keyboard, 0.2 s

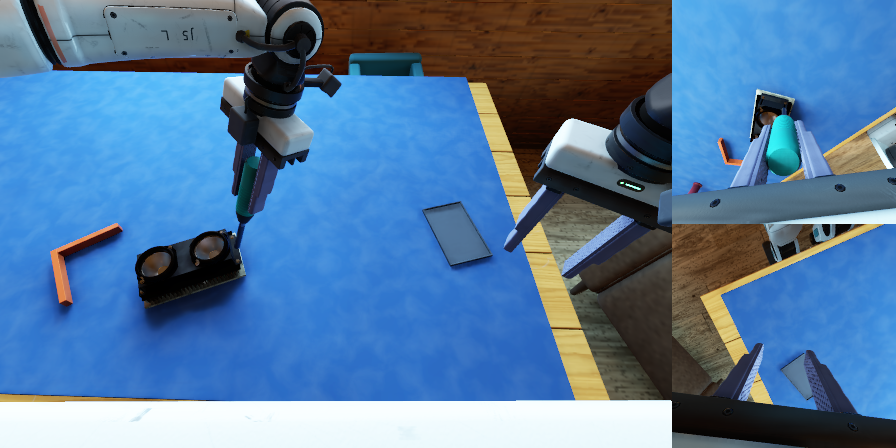R 260 360 199, 0 100 -1, -85 0 53, 60. L -140 404 326, -35 93 -13, 67 14 -73, 33. Base. Head 0 56. Camera 605, 0 83 56, 100 0 0

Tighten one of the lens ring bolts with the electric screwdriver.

L> a18 r29 s7 i3 q1 l7 x33
